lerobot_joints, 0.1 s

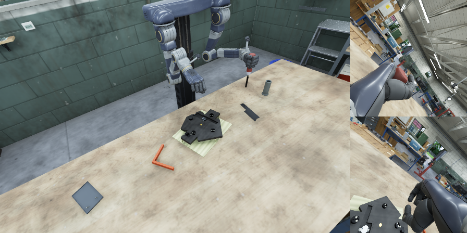R joints -4 6 15 132 8 -86 -8, 439 -229 275, 27 0 -96, 96 0 27, 1, tips 17 35 106, 18 59 107, 7 44 74, -10 40 66, -21 39 60. L joints 14 -12 -1 113 95 -50 6, 442 94 354, 25 -95 16, -96 -27 -9, 0, tips 36 -63 103, 20 -35 71, 6 -34 70, -9 -31 65, -22 -30 62. Torso joints 649. Base. Camera 1050 -675 829, -67 30 -68, 51 85 -12
{"right_j1.pos": -3.7, "right_j2.pos": 5.8, "right_j3.pos": 14.6, "right_j4.pos": 132.3, "right_j5.pos": 7.6, "right_j6.pos": -86.1, "right_j7.pos": -8.3, "right_grip.pos": 1, "right_thumb_x.pos": 17.4, "right_thumb_y.pos": 34.9, "right_thumb_z.pos": 106.2, "right_index_x.pos": 18.3, "right_index_y.pos": 58.8, "right_index_z.pos": 107.5, "right_middle_x.pos": 6.6, "right_middle_y.pos": 43.9, "right_middle_z.pos": 74.3, "right_ring_x.pos": -9.8, "right_ring_y.pos": 40.0, "right_ring_z.pos": 65.7, "right_little_x.pos": -21.2, "right_little_y.pos": 38.9, "right_little_z.pos": 59.8, "left_j1.pos": 14.3, "left_j2.pos": -12.4, "left_j3.pos": -0.8, "left_j4.pos": 113.0, "left_j5.pos": 95.4, "left_j6.pos": -50.3, "left_j7.pos": 6.1, "left_grip.pos": 0, "left_thumb_x.pos": 35.8, "left_thumb_y.pos": -62.7, "left_thumb_z.pos": 102.6, "left_index_x.pos": 19.5, "left_index_y.pos": -34.8, "left_index_z.pos": 71.3, "left_middle_x.pos": 5.5, "left_middle_y.pos": -33.8, "left_middle_z.pos": 70.2, "left_ring_x.pos": -9.1, "left_ring_y.pos": -30.8, "left_ring_z.pos": 64.8, "left_little_x.pos": -21.7, "left_little_y.pos": -30.0, "left_little_z.pos": 62.1, "t1.pos": 649.2, "forward.pos": 0.0, "left.pos": 0.0, "turn_left.pos": 0.0}

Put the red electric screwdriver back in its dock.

{"right_j1.pos": -3.6, "right_j2.pos": 5.7, "right_j3.pos": 14.7, "right_j4.pos": 132.3, "right_j5.pos": 7.9, "right_j6.pos": -86.0, "right_j7.pos": -8.4, "right_grip.pos": 2, "right_thumb_x.pos": 17.4, "right_thumb_y.pos": 35.0, "right_thumb_z.pos": 106.2, "right_index_x.pos": 18.1, "right_index_y.pos": 58.7, "right_index_z.pos": 107.4, "right_middle_x.pos": 6.6, "right_middle_y.pos": 44.2, "right_middle_z.pos": 74.4, "right_ring_x.pos": -9.9, "right_ring_y.pos": 39.9, "right_ring_z.pos": 65.7, "right_little_x.pos": -21.1, "right_little_y.pos": 38.9, "right_little_z.pos": 59.8, "left_j1.pos": 14.2, "left_j2.pos": -12.4, "left_j3.pos": -0.8, "left_j4.pos": 113.3, "left_j5.pos": 94.9, "left_j6.pos": -50.3, "left_j7.pos": 6.4, "left_grip.pos": 1, "left_thumb_x.pos": 34.2, "left_thumb_y.pos": -65.4, "left_thumb_z.pos": 101.3, "left_index_x.pos": 21.1, "left_index_y.pos": -43.9, "left_index_z.pos": 56.2, "left_middle_x.pos": 5.1, "left_middle_y.pos": -46.8, "left_middle_z.pos": 59.3, "left_ring_x.pos": -9.9, "left_ring_y.pos": -43.8, "left_ring_z.pos": 53.9, "left_little_x.pos": -21.6, "left_little_y.pos": -39.0, "left_little_z.pos": 47.0, "t1.pos": 649.4, "forward.pos": -3.6, "left.pos": 47.2, "turn_left.pos": 0.0}
